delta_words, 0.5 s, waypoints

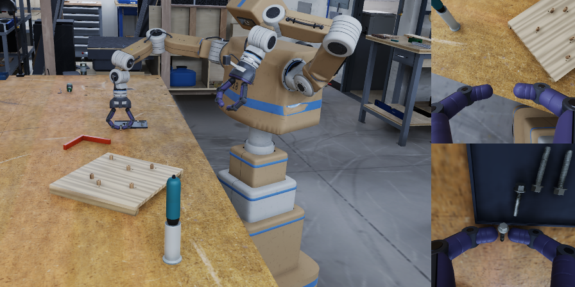R -383 681 1922, 3 99 -14, 98 0 18, 11, tips 0 -14 130, 0 13 130. L 43 383 1308, -44 85 -29, -56 0 83, 23, tips 0 20 130, 0 -19 131. Base. Camera 1440, 2 35 94, 100 -5 0

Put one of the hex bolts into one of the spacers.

R down 3 away 1 tipaway 0 close 10t500504498i500493497 L near 1 open 1t500500500i500500499 B500499500
